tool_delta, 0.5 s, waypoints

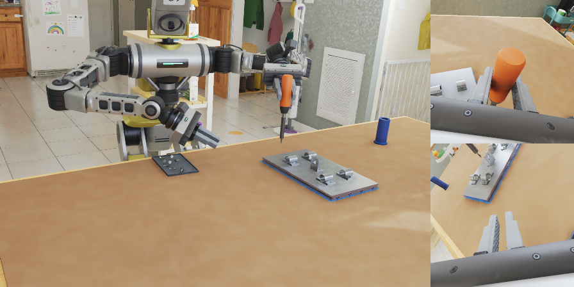R 18 454 1283, 89 44 -9, -29 41 -87, 12. L 212 289 1238, 4 41 -91, -100 0 -4, 30. Base. Camera 1285, 2 34 94, 100 -4 0

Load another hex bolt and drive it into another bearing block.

R487507472475471555500 L495386538498500501490 B500500500
